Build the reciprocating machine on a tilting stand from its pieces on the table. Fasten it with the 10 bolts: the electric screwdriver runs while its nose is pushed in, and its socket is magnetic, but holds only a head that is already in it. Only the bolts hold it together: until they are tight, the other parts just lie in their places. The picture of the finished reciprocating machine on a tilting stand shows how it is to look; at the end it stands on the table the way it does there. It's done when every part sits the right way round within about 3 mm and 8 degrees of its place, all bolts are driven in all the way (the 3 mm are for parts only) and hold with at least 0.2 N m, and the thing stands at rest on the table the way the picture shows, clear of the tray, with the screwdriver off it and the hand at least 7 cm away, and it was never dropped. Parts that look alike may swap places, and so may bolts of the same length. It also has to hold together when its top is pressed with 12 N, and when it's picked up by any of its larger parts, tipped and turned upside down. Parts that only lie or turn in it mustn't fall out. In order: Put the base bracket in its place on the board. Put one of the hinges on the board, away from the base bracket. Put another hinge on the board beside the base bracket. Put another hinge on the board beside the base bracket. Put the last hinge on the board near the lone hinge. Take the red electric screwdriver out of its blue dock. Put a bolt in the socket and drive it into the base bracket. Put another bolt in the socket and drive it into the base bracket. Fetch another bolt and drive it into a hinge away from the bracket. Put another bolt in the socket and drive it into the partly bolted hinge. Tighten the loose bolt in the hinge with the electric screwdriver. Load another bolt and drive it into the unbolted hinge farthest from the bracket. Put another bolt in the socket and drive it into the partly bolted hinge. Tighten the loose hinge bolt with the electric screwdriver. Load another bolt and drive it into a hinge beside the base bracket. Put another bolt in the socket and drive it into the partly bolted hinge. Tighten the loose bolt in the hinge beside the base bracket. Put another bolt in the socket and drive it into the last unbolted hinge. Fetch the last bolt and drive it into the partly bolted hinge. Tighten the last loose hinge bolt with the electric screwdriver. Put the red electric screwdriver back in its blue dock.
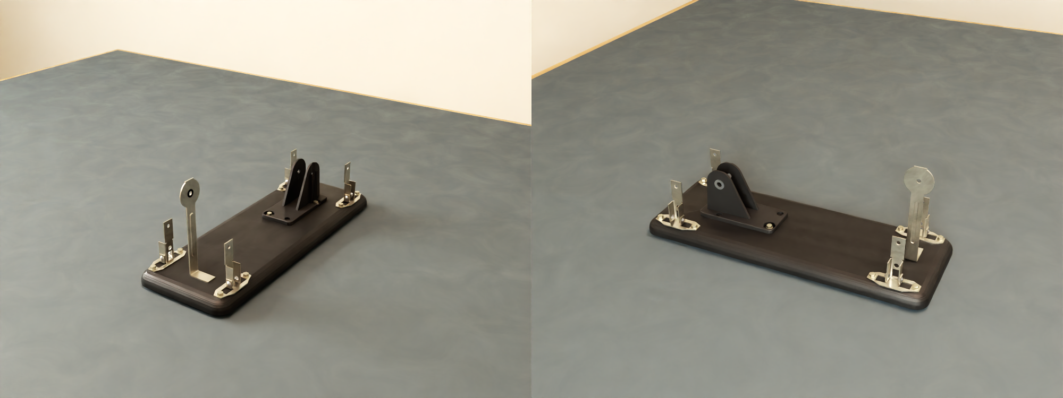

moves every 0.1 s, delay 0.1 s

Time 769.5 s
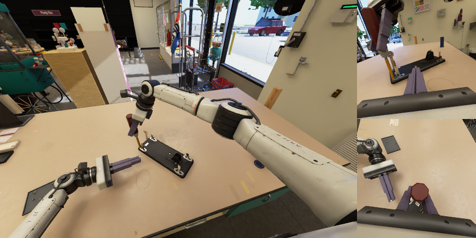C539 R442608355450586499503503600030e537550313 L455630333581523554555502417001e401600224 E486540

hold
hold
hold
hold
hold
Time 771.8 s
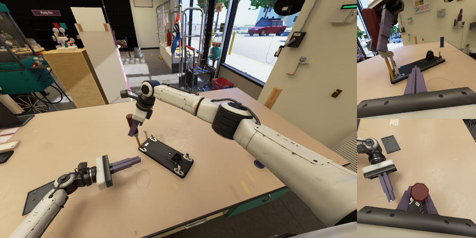C539 R442608355450586499503503600030e537550313 L455630333581523554555502417001e401600224 E486540

R500500500
R500499501
hold
hold
hold
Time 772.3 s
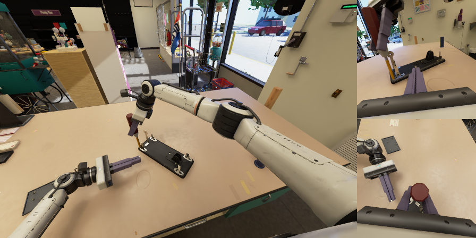C539 R442608355450586499503503600030e537550313 L455630333581523554555502417001e401600224 E486540

hold
hold
hold
hold
hold
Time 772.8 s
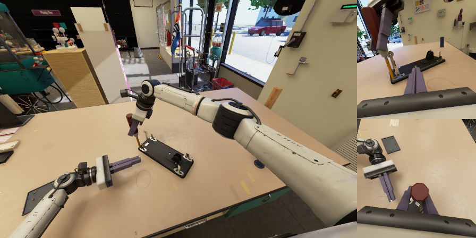C539 R442608355450586499503503600030e537550313 L455630333581523554555502417001e401600224 E486540

hold
hold
hold
hold
hold
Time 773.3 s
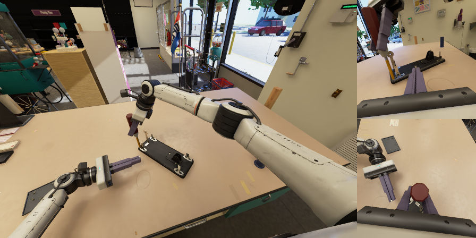C539 R442608355450586499503503600030e537550313 L455630333581523554555502417001e401600224 E486540

hold
hold
hold
hold
hold
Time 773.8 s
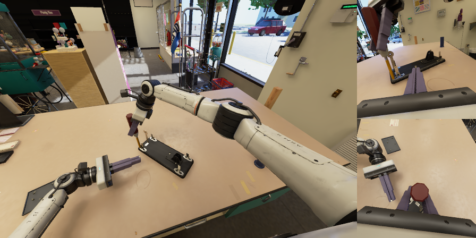C539 R442608355450586499503503600030e537550313 L455630333581523554555502417001e401600224 E486540

hold
hold
hold
hold
hold
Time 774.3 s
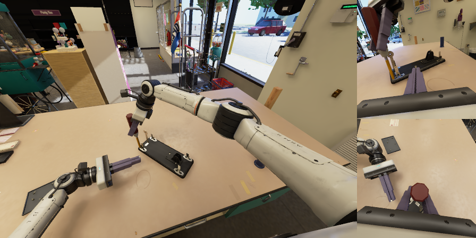C539 R442608355450586499503503600030e537550313 L455630333581523554555502417001e401600224 E486540

R500500500
R500499500501499500500
R500497500
R500496501
R500495500500498500500 L500500500
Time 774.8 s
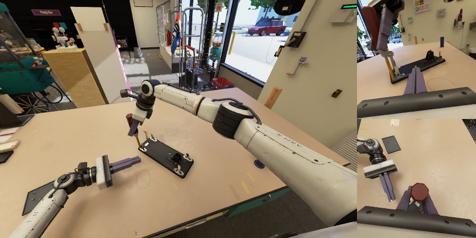C539 R442608355450586499502502600030e538550312 L455630333581523554555502417001e401600223 E486540

R500495500501496500500
R500496500501499500500 L500500500
R500499500500504500500
R500499501500505500500
R500498500500504500500
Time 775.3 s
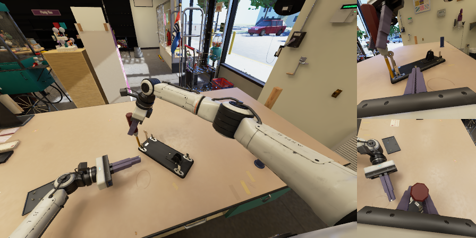C539 R442606355449586500503502600030e538550313 L455630333581523554555502417001e401600224 E486540

R500498500500500500500
R500497500500497500500
R500496500
R500495500500499500500
R500496500
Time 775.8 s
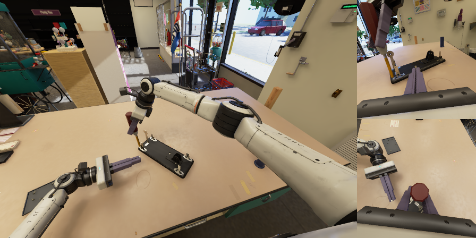C539 R442605355450586499502502600030e538549313 L455630333581523554555502417001e401600224 E486540

hold
hold
hold
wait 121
R500494499
R500484500
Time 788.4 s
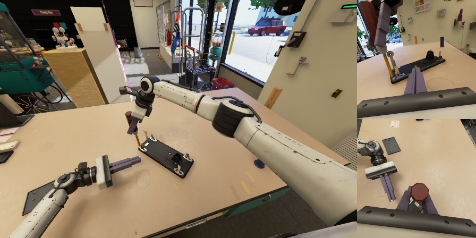C539 R442605355449586499502502600030e537549313 L455630333581523554555502417001e401600224 E486540

R502474499
R506470496
R512475492e520490507
R521489486500501500500 Le501501501
R523504484e534508506
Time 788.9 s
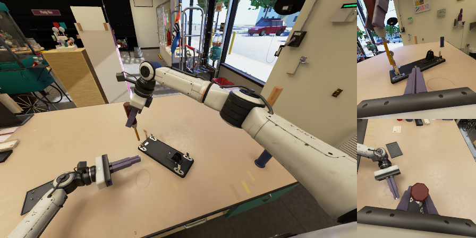C539 R445591353449586500502501600030e542542315 L455629333581523554555502417001e401599223 E486540

R514516490
R504526496
R499521499
R500515499
R500510500
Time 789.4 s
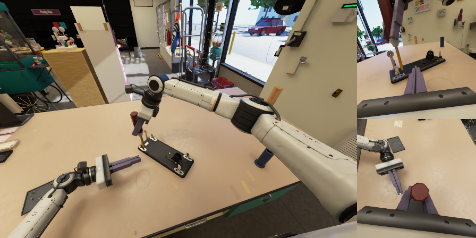C539 R451600349450586500503502600030e552549316 L455629333581523554555502417001e401600223 E486540

R500507500
hold
R500499500
hold
hold
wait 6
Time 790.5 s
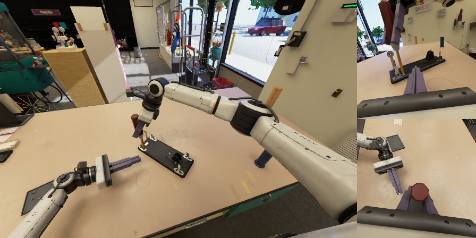C539 R451604349449586500503502600030e551551316 L455629333581523554555502417001e401600223 E486540

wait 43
R501501500
R501503500
R501503500
R501502500
R500501499
R500501499
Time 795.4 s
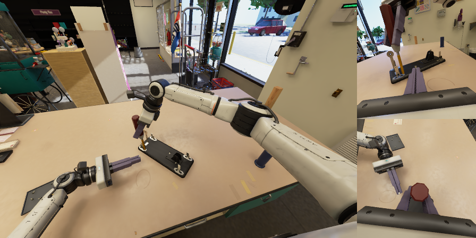C539 R451605349449586500503502600030e552552315 L455629333581523554555502417001e401600223 E486540

R500501500
R499502500
R499503500
R499502500
R500504500
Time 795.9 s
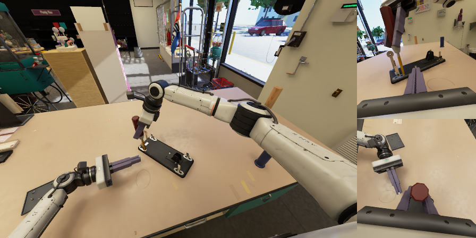C539 R451606349450587500503502600030e551552315 L455629333581523554555502417001e401600223 E486540

R499505500
hold
hold
hold
hold
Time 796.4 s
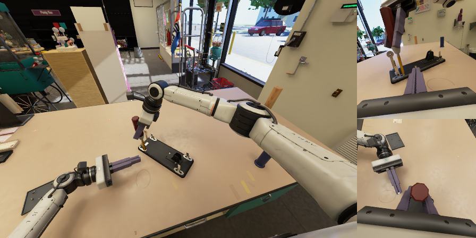C539 R451607349450587500503502600030e551552315 L455629333581523554555502417001e401600224 E486540

hold
hold
hold
hold
R500502500
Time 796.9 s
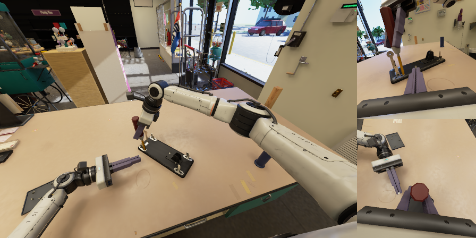C539 R451607349450587500503502600030e551552315 L455629333581523554555502417001e401600224 E486540

R500501500
R500500500
R500500500
hold
hold
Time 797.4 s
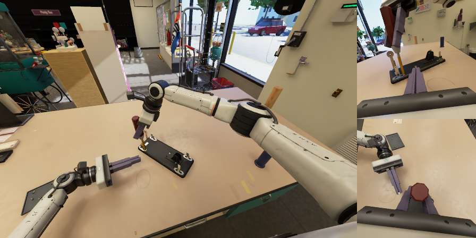C539 R451606349450587500503502600030e551552315 L455629333581523554555502417001e401600223 E486540

hold
hold
hold
hold
hold
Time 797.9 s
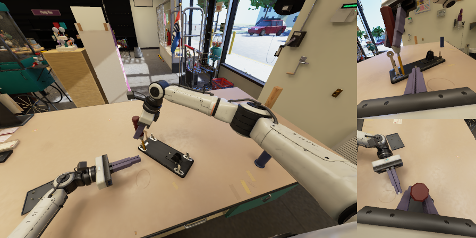C539 R451606349450586500503502600030e552552315 L455629333581523554555502417001e401600223 E486540

hold
hold
hold
hold
hold
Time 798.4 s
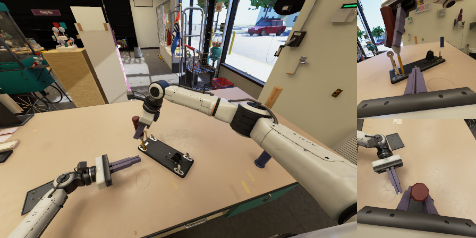C539 R451606349450586500503502600030e552552315 L455629333581523554555502417001e401600223 E486540

hold
hold
hold
hold
hold
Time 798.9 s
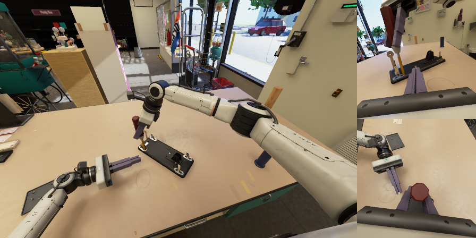C539 R451606349450586500503502600030e552552315 L455629333581523554555502417001e401600223 E486540

hold
hold
hold
hold
hold
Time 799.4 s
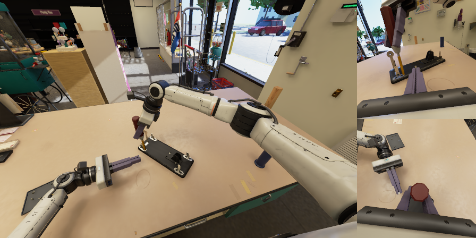C539 R451606349450586500503502600030e552552315 L455629333581523554555502417001e401600223 E486540

hold
R499501500
R499502500
R499503500
R499504500
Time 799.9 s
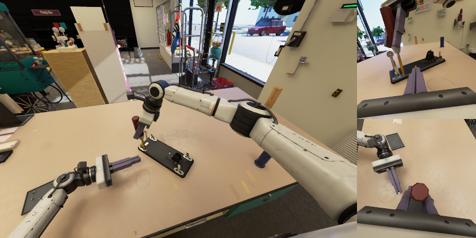C539 R451606349450587500503502600030e551552315 L455629333581523554555502417001e401600224 E486540

R499505500
R500505500
hold
hold
R499504500
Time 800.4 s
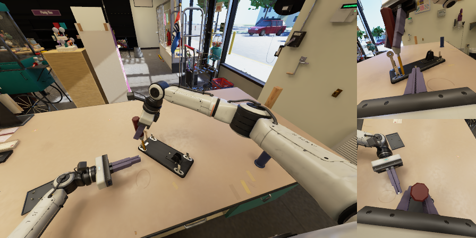C539 R451607349450587500503502600030e551552315 L455629333581523554555502417001e401600224 E486540

hold
R499504500
hold
hold
hold
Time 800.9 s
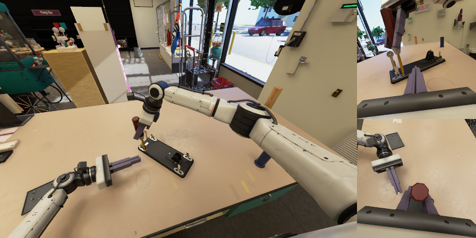C539 R451607349450587500503502600030e551552315 L455629333581523554555502417001e401600224 E486540

R500504500
hold
R500504501
hold
hold
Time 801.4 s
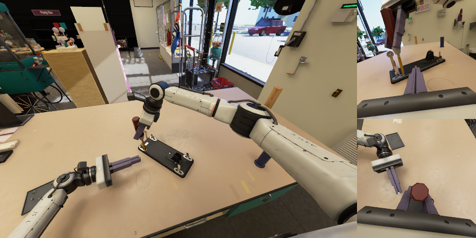C539 R451607349450586500503502600030e551553315 L455629333581523554555502417001e401600224 E486540

R500504500
hold
R500504500
hold
hold
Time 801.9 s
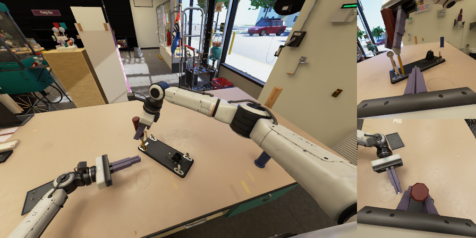C539 R451607349450586500502502600030e552553315 L455629333581523554555502417001e401600224 E486540

R499504500
hold
hold
hold
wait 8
R500501500
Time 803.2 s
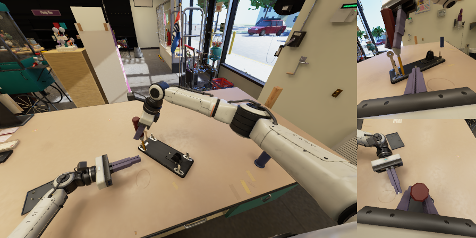C539 R451607349450586500503502600030e551553315 L455629333581523554555502417001e401600224 E486540

R500500500
R500500500e502497500
R500499500
hold
hold
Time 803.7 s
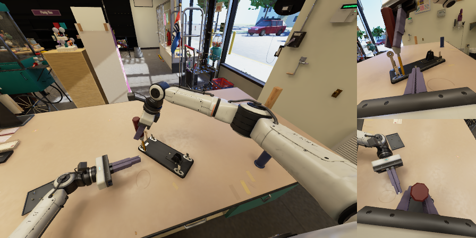C539 R451607349450586500503502600030e552552315 L455629333581523554555502417001e401600224 E486540

hold
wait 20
R500499500500499500500
R500498500
R500496500
R500495500500499500500
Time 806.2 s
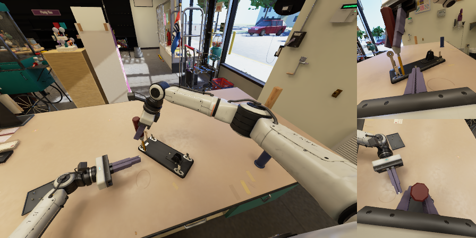C539 R451607349450586499502502600030e552552315 L455630333581523554555502417001e401600223 E486540

R500495500500497500500
R500497499500497500500
R500498500500501500500
R501498501500504501500
R501498501500505500500
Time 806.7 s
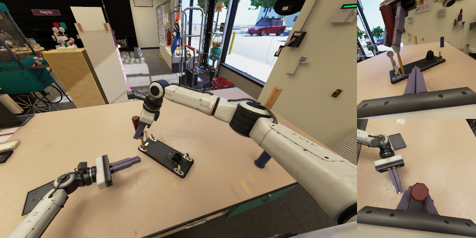C539 R451606349450586498500502600030e551552315 L455630333581523554555502417001e401600223 E486540

R500498500500503500500
R499497499500499500500
R500497499500497500500
R500496500
R500496500
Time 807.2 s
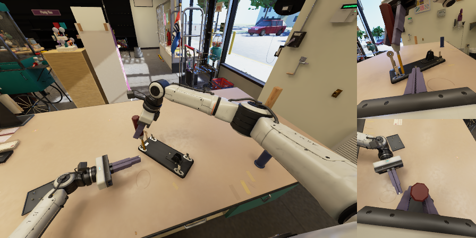C539 R451605349449586499502502600030e552552315 L455630333581523554555502417001e401600223 E486540

R500497500
hold
hold
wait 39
R500490500
R500477500
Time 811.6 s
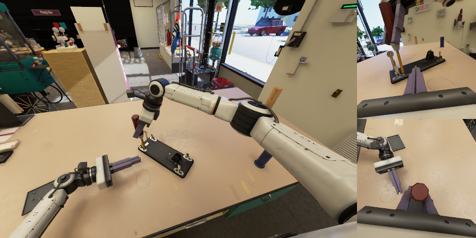C539 R451604349449586499502502600030e552551316 L455630333581523554555502417001e401600223 E486540

R500467493
R499464483
R499468474e508484503
R499476465500501500500 Le500499501
R500488467
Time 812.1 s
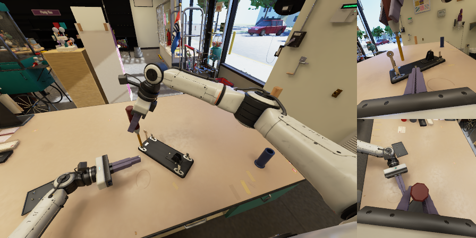C539 R450588342449586500502502600030e554543317 L455629333581523554555502417001e401600223 E486540

R500500476
R500511487
R500513496
R500509499
R500503500
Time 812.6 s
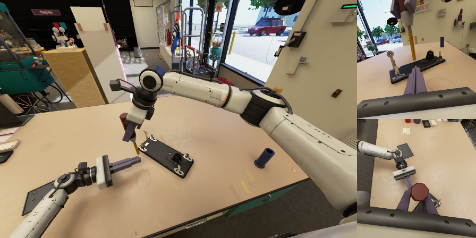C539 R450590331449586500503502600030e557544317 L455630333581523554555502417001e401600224 E486540

hold
hold
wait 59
L500498500500500500508
L500495500
L499494500
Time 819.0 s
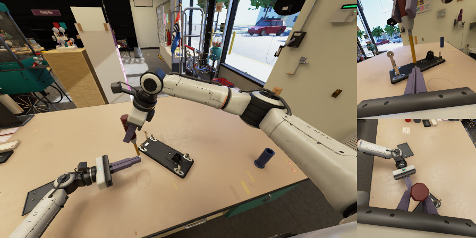C539 R450591331449586500503502600030e557545317 L455629333581523554555502417001e401600224 E486540

L499495500
L500496500
L500497500
L500498500
hold
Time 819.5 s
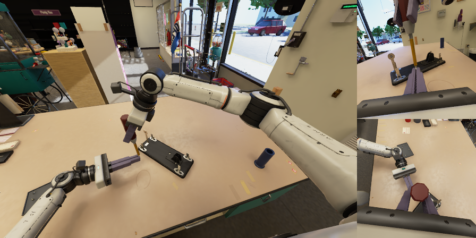C539 R450591331449586500503502600030e557545317 L455627333581523554555502417002e400599223 E486540

L500498500
L501497499
L501497499
L500496500
L500495500
